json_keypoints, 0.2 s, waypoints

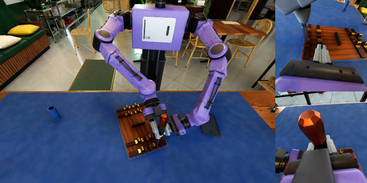R 707 32 142, 79 37 -49, 42 -91 0, 35. L 637 37 38, 23 -86 -46, -97 -26 0, 4. Base. Camera 989 -58 634, -74 -5 -68, -9 100 2
{"right": {"points": [612.4, -11.7, 200.9, 695.5, 57.3, 141.9, 718.8, 7.5, 142.1]}, "left": {"points": [609.5, 139.3, 93.4, 625.2, 33.5, 37.6, 648.8, 39.8, 37.6]}, "base": [0.0, 0.0, 0.000]}

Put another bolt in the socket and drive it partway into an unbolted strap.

{"right": {"points": [611.7, -12.3, 197.3, 697.0, 52.5, 138.5, 716.5, 10.7, 138.9]}, "left": {"points": [608.8, 139.9, 94.3, 623.2, 33.7, 38.6, 649.5, 40.8, 38.6]}}
